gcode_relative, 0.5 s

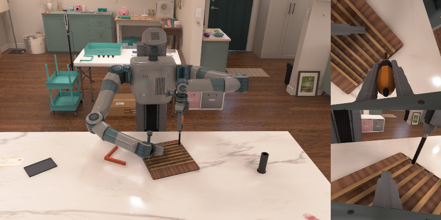R 482 20 790, -76 46 -46, 51 86 0, 0. L 452 130 907, -1 1 -100, -93 35 1, 27. Base. Camera 1933 -155 1775, -88 12 -45, 12 99 3

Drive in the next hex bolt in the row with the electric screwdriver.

T1 G91 G1 X3.0 Y0.8 Z5.8
T2 G91 G1 X8.3 Y4.0 Z19.2 A0.0 B0.0 C0.0 S16.8
